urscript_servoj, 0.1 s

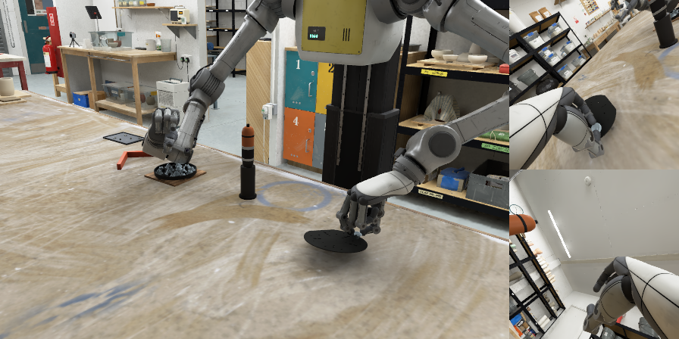R joints 29 29 -53 68 17 57 16, 673 -69 184, 57 81 -12, -11 21 97, 13, tips 16 30 122, 18 72 123, 7 47 80, -11 44 71. L joints 9 68 -46 109 31 -20 27, 540 367 37, 17 -8 -98, -84 51 -18, 4, tips 18 -37 122, 18 -67 124, 7 -47 72, -11 -45 64. Torso joints 782. Base. Camera 1236 718 457, -69 -63 -35, -68 73 1
servoj([0.5098, 0.5126, -0.9188, 1.1783, 0.2911, 1.0026, 0.2836]) # right
rq_move(222) # right
set_thumb([0.016, 0.030, 0.122]) # right
set_index([0.018, 0.072, 0.123]) # right
set_middle([0.007, 0.047, 0.080]) # right
set_ring([-0.011, 0.044, 0.071]) # right
servoj([0.1501, 1.1837, -0.8086, 1.9051, 0.5384, -0.3523, 0.4753]) # left
rq_move(246) # left
set_thumb([0.018, -0.037, 0.122]) # left
set_index([0.018, -0.067, 0.124]) # left
set_middle([0.007, -0.047, 0.072]) # left
set_ring([-0.011, -0.045, 0.064]) # left
set_torso([0.782])
set_base([0.000, 0.000, 0.0000])

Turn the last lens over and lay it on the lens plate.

servoj([0.5284, 0.5022, -0.9749, 1.1219, 0.2610, 1.1337, 0.3005]) # right
servoj([0.1411, 1.1701, -0.7556, 1.9531, 0.5131, -0.4763, 0.5594]) # left
rq_move(255) # left
set_thumb([0.016, -0.042, 0.120]) # left
set_index([0.019, -0.062, 0.121]) # left
set_base([0.000, 0.000, 0.0001])
